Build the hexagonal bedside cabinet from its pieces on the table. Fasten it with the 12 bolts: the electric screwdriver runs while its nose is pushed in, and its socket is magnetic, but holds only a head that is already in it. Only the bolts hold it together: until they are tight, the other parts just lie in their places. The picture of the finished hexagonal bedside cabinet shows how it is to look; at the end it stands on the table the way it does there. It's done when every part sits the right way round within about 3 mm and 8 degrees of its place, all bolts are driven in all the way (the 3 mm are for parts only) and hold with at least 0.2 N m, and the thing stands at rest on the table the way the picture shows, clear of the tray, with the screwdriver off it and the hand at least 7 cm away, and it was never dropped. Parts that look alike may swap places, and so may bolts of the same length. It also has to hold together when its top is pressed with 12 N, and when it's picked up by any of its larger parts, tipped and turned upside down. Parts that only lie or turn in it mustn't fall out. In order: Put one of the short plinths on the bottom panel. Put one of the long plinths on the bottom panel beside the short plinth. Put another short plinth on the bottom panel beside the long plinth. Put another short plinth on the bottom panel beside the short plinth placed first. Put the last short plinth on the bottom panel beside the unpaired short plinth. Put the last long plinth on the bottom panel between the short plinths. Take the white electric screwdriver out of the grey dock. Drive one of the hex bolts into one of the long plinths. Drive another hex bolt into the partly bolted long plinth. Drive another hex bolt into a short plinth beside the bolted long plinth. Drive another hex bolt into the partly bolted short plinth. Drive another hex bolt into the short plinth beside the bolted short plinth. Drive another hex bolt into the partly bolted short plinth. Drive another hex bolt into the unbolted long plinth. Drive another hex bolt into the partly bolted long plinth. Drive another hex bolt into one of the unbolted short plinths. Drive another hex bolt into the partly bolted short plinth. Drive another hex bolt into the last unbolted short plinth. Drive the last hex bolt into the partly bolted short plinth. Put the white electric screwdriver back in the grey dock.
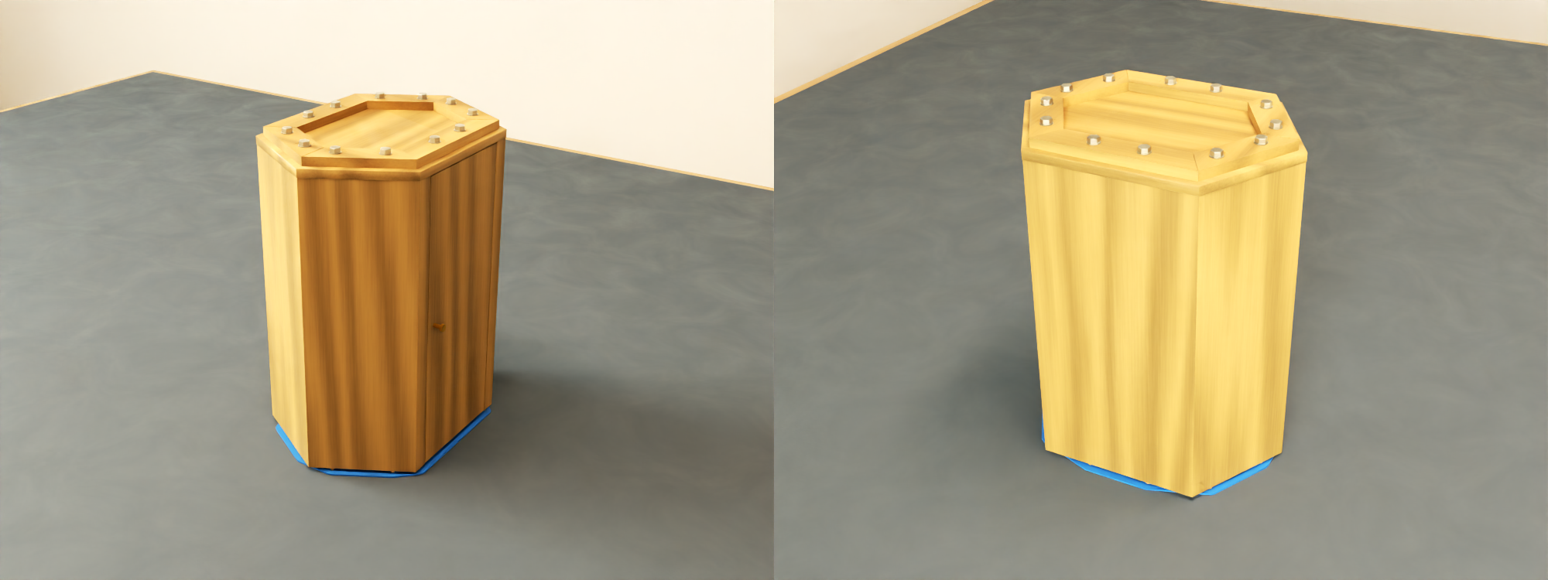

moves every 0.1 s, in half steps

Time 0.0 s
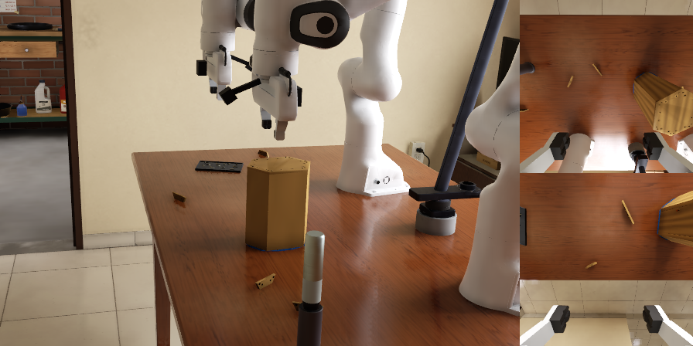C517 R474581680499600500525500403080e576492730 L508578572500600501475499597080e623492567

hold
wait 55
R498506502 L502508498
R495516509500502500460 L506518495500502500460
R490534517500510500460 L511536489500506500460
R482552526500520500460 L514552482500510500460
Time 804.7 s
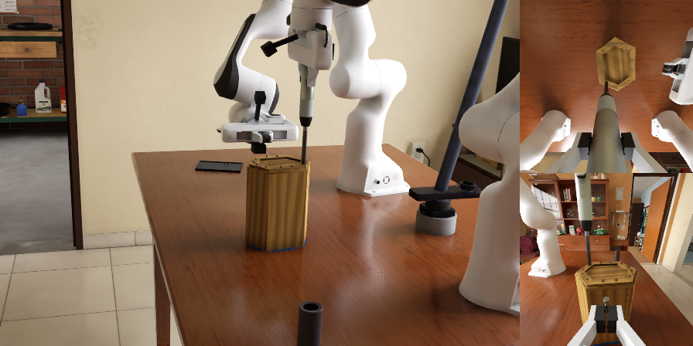C517 R507602653525501403403500475002e540508760 L528561619499600500475500597031e644500589

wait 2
L500500500
L502492500
L502480500e507504507
L500466500
L494456505
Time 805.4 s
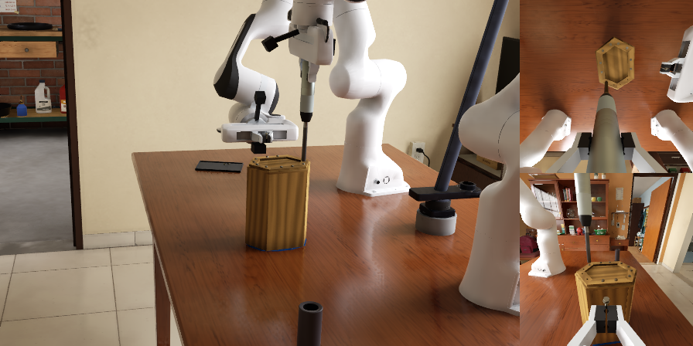C517 R507602653525501403403500475002e540508760 L528558619498600500475500597031e645500590

L487460509
L480466524
L472474537
L457484555
L444494566
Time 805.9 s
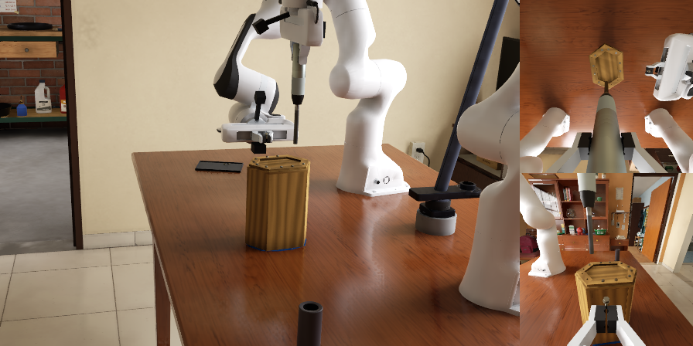C517 R507602653525501403403500475002e540508760 L521550626499600499474500597031e635498588

L447500570e413486477
L456504565
L466502560
L473496551e442500482
L481494546
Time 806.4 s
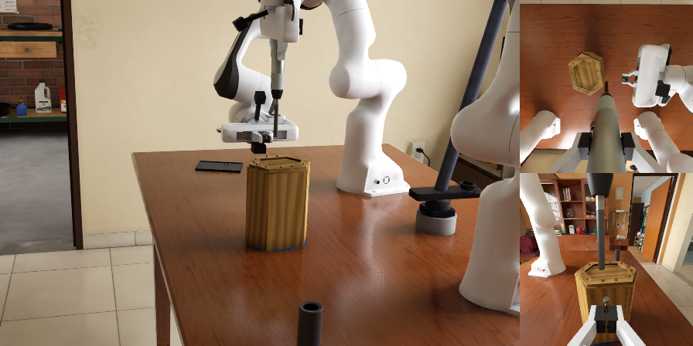C517 R507602653525501403403500475002e540508760 L511550642499600499474500597031e614496580

L486504544
L487508529
L492504519
L497502510
hold
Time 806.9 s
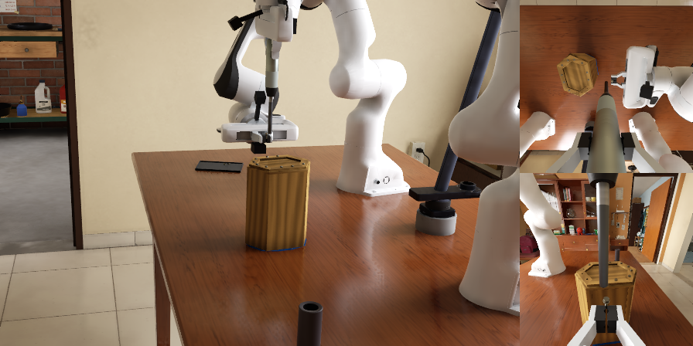C517 R507602653525501403403500475002e540508760 L508550649499600500475500597031e613499591

L500500500
hold
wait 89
R500500498502500500500
R502504496506500501500
R503506492510500503500
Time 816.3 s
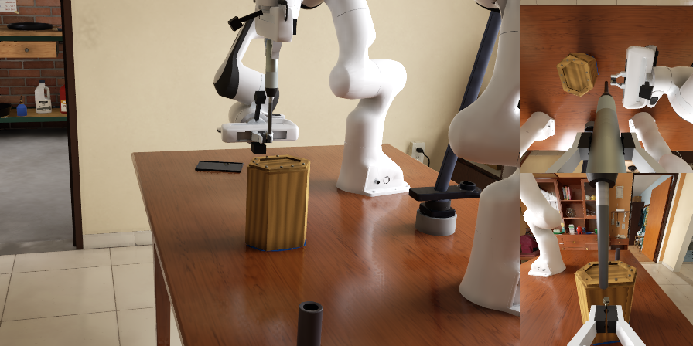C517 R507602652525503403403500475002e541507759 L508551649499600500475500597031e613499591

R507504485515500505500
R506502483517500504500
R505500487515500505500
R503498494510500503500
R502494496
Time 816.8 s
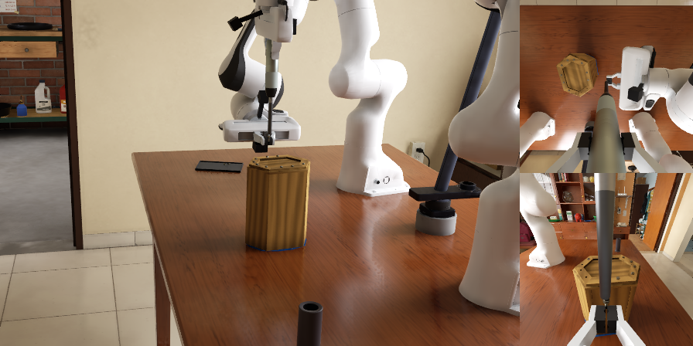C517 R508603649525515404403499475002e546501751 L508551649499600500475500597031e613499591

R500492498
R500492500
R500492502
R500492502
R500492500496500500500
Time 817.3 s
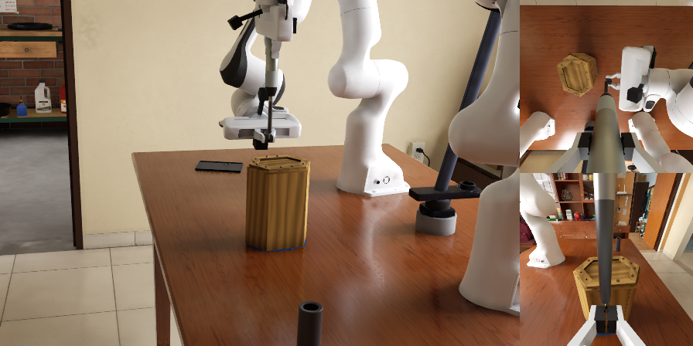C517 R508601649525516404403500475002e549500751 L508550649499600500475499597031e613499591

R500490498494500499500
R500488498492500497500
R500488496492500497507
R500490498492500499500
R500492498
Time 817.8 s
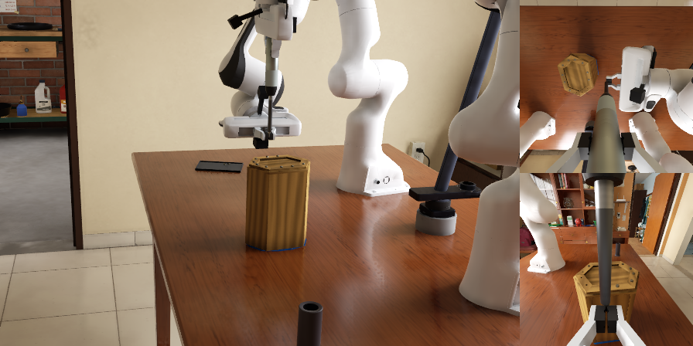C517 R508599649525510404403500475002e547502753 L508550649499600500475500597031e613499591

R500498500
R500504498
R500506500500500500507
hold
R500500500
